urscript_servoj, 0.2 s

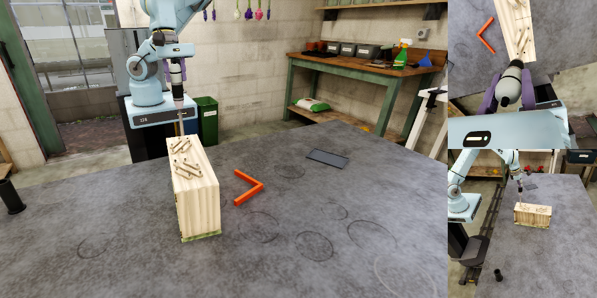R joints -55 48 -86 103 37 78 119, 573 24 378, 26 -3 -97, -12 -99 0, 33. Torso joints 586. Base. Camera 1273 -111 521, -81 34 -48, 40 92 -2
servoj([-0.9574, 0.8333, -1.4933, 1.8063, 0.6406, 1.3532, 2.0844])
rq_move(139)
set_torso([0.586])
set_base([0.000, 0.000, 0.0000])

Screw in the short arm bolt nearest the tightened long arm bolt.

servoj([-0.9390, 0.8229, -1.4896, 1.8117, 0.6379, 1.3485, 2.0657])
rq_move(183)
